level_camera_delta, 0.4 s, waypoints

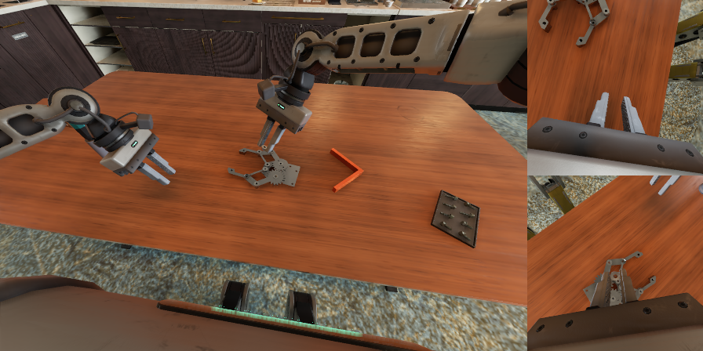R 6 306 340, -40 90 -18, -77 -22 60, 16. L -255 363 283, 42 90 -6, -14 0 -99, 24. Base. Head 8 52. Camera 1227, 0 79 62, 100 0 0

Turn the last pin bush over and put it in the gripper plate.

R450570510522474467484 L500500501500500500500 B500500500 E500500
